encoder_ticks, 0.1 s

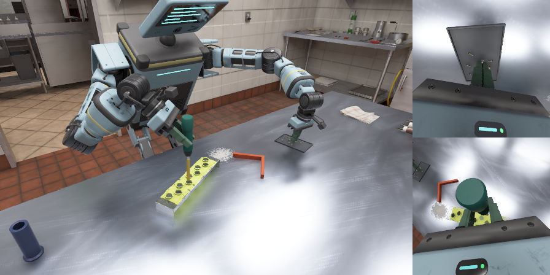R joints 86 38 -26 104 69 -88 -4, 610 -210 236, 49 50 -71, 71 -70 0, 29. L joints 126 39 -119 62 109 -81 -169, 590 380 27, -21 3 -98, -13 -99 0, 2. Torso joints 351. Base. Camera 1145 -542 601, -70 52 -49, 60 80 0
3021,2480,1754,3229,2835,1050,2008,29,3482,2494,693,2757,3287,1128,123,2,351,0,0,2048

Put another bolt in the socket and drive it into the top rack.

3019,2480,1731,3306,2734,1024,2181,0,3506,2512,713,2806,3287,1125,140,0,351,0,0,2048
